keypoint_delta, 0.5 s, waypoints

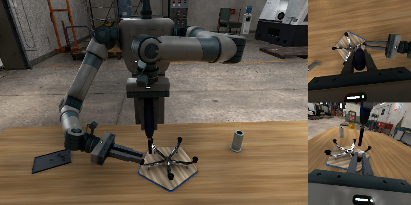R -66 508 520, 96 23 -15, -15 0 -99, 15. L -22 358 517, 0 100 0, -100 0 -2, 31. Camera 586, -1 46 89, 100 1 0

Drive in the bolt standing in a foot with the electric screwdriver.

R500505500498505501498506501 L478519499515501500483501499
